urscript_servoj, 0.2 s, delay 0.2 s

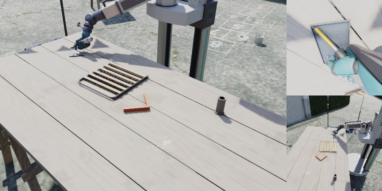R joints 43 65 88 49 -52 109, 604 -318 50, 97 14 -18, -20 16 -97, 0, tips 36 65 102, 19 31 74, 6 29 74, -8 26 69, -21 27 69. Torso joints 691. Base. Camera 1573 1208 853, -61 -56 -56, -69 73 1
servoj([0.7464, 1.1426, 0.088, 0.8541, -0.9101, 1.8946])
rq_move(255)
set_thumb([0.036, 0.065, 0.102])
set_index([0.019, 0.031, 0.074])
set_middle([0.006, 0.029, 0.074])
set_ring([-0.008, 0.026, 0.069])
set_little([-0.021, 0.027, 0.069])
set_torso([0.691])
set_base([0.000, 0.000, 0.0000])

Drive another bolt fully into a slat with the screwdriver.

servoj([0.7681, 1.0863, 0.078, 1.1337, -0.8164, 1.7285])
set_thumb([0.034, 0.068, 0.100])
set_index([0.020, 0.032, 0.063])
set_middle([0.006, 0.028, 0.073])
set_ring([-0.009, 0.029, 0.053])
set_little([-0.018, 0.028, 0.048])
set_base([0.000, 0.000, 0.0001])
